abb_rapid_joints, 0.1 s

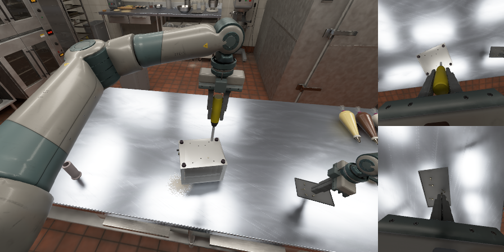R joints 84 67 -121 91 -85 44 134, 548 -496 44, 10 17 -98, -91 42 -2, 2. L joints 96 13 -83 91 -85 99 79, 596 -14 374, 1 0 -100, 0 -100 0, 33. Torso joints 782. Camera 138 10 752, 71 11 -69, 15 -99 0
T_ROB_R: MoveAbsJ [84.0,67.3,-120.6,90.9,-84.7,44.4,134.1], vmax, fine, tool0;
T_ROB_R: g_MoveTo 1.7;
T_ROB_L: MoveAbsJ [95.5,13.4,-82.6,91.3,-84.8,98.5,78.6], vmax, fine, tool0;
T_ROB_L: g_MoveTo 32.5;
Set_torso [782.1];

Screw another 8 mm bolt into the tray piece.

T_ROB_R: MoveAbsJ [82.9,66.6,-116.9,93.3,-80.3,44.9,109.9], vmax, fine, tool0;
T_ROB_R: g_MoveTo 0.0;
T_ROB_L: MoveAbsJ [95.6,13.4,-82.6,91.3,-84.8,98.6,78.6], vmax, fine, tool0;
T_ROB_L: g_MoveTo 22.5;
